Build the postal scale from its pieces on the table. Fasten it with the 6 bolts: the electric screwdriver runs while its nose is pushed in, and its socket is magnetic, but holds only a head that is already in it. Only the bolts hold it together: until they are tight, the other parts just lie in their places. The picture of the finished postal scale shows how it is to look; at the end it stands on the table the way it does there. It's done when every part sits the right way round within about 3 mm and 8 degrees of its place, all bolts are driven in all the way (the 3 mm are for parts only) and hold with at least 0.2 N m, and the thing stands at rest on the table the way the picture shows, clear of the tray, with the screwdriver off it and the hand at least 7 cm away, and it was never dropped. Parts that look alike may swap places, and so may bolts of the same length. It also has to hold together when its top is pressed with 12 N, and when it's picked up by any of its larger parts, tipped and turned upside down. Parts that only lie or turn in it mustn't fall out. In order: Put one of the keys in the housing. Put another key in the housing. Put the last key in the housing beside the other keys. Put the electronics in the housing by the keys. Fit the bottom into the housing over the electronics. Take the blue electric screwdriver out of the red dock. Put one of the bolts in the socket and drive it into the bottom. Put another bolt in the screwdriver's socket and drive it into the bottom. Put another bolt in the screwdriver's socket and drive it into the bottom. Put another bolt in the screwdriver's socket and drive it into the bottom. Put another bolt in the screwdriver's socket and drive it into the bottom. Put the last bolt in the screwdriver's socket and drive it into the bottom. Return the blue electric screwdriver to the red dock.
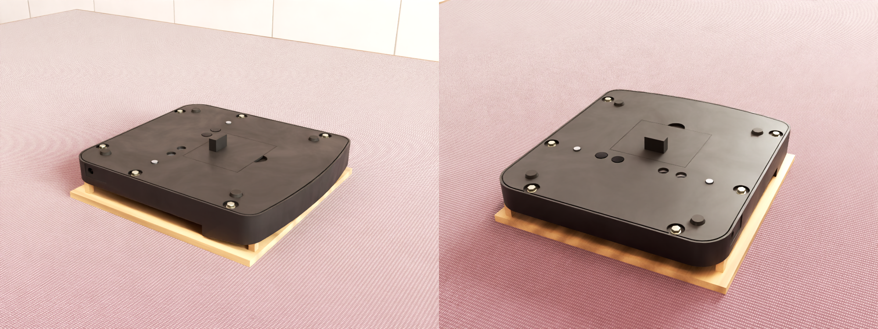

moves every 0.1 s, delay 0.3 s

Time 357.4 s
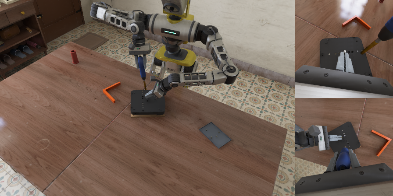C544 R496685496517593468404523517030e432635562 L507723481434572522531499595002e617679480

R504503490497501493500 L507496498
R503504497 L499495501
R501502500
hold
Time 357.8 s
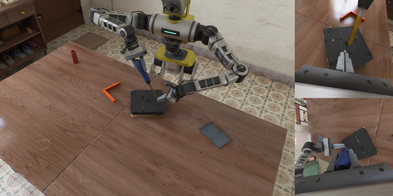C544 R498682485538583458414548518030e429641562 L520724476433568530540500591002e625681484

L500499500
L500500501
hold
L500501500
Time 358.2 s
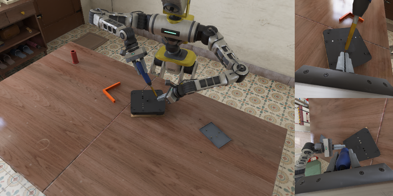C544 R498684485538582457415549518030e429642562 L520723476433568530540500591002e624680484

hold
hold
hold
hold
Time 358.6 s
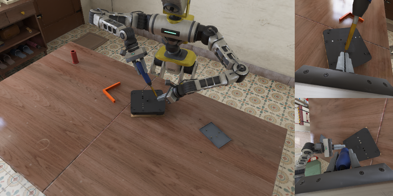C544 R498684485538582458415549518030e429642562 L520723476433568530540500591002e624680484

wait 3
L500499500
hold
L500500500
hold
L499501501
L498500503
L498499503
hold
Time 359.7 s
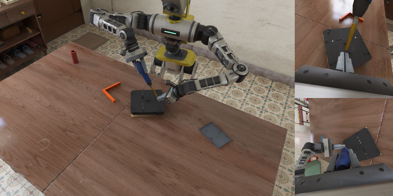C544 R498684485538582458415549518030e429642562 L520723476433568530540500591002e624680484

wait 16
L499499501
L498497501
L498496501
L497496501e498495498
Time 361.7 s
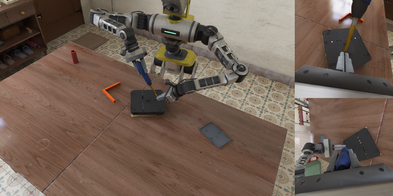C544 R498684485538582458415549518030e429642562 L519723477433568530540500591002e624680483

L496495502
L496493502
R501501500500500499500 L497493502
L497493502
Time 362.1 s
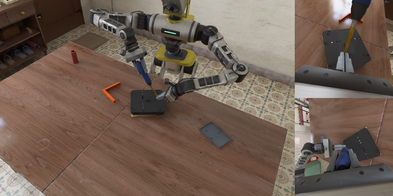C544 R498683485538582458414549518030e429641562 L518722477434569529540500592002e623679483

hold
hold
L497495501
L497495502
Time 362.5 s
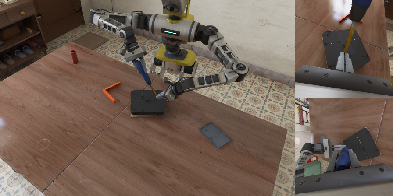C544 R498683485538582458415549518030e429641562 L518720477434569529540500592001e623678483

hold
hold
L497495501
hold
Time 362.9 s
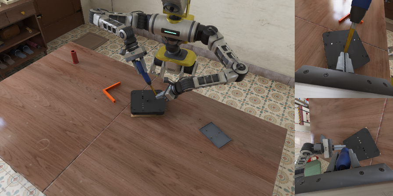C544 R498683485538582458415549518030e429641562 L518720478434569529540500591001e623678482

hold
hold
hold
hold
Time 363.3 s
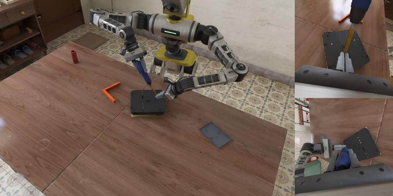C544 R498683485538582458415549518030e429641562 L517720478434569529540500591001e623678482

hold
hold
hold
hold
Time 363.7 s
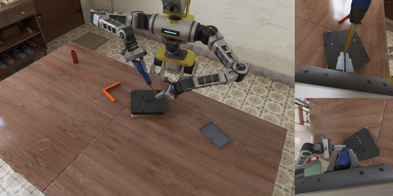C544 R498683485538582458415549518030e429641562 L517720478434569529540500591002e623678482

hold
hold
L498498502
L498499502
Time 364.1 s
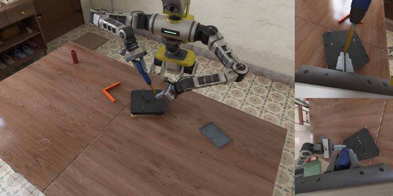C544 R498683485538582458415549518030e429641562 L518720478434569529540500591002e623678482

L500501501
L501501500
hold
hold
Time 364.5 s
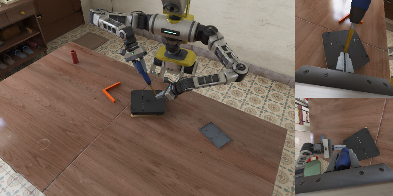C544 R498683485538582458415549518030e429641562 L518720478434569529540500592002e623678483

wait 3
L499500500500500500509
hold
L500500500
L500500500500500501509
